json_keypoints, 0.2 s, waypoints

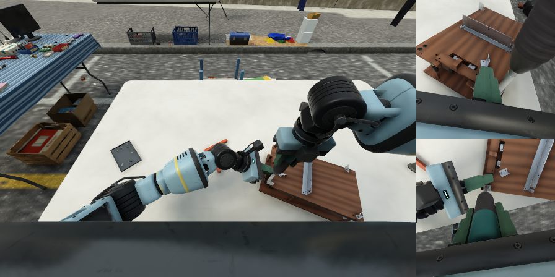R 367 -219 234, 1 -1 -100, -5 -100 1, 33. L 396 -233 111, -4 -90 -44, -100 5 0, 0. Base. Camera 157 0 608, 62 0 -78, 0 -100 0
{"right": {"points": [366.7, -218.7, 354.4, 368.5, -193.0, 234.3, 366.1, -245.7, 234.5]}, "left": {"points": [401.8, -125.1, 164.7, 386.5, -232.0, 111.5, 406.5, -233.0, 111.5]}, "base": [0.0, 0.0, 0.000]}

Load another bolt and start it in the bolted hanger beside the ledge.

{"right": {"points": [366.4, -218.7, 354.8, 367.9, -209.1, 234.7, 367.0, -229.5, 234.8]}, "left": {"points": [401.8, -125.0, 164.7, 386.5, -232.0, 111.5, 406.5, -233.0, 111.5]}, "base": [0.0, 0.1, 0.000]}
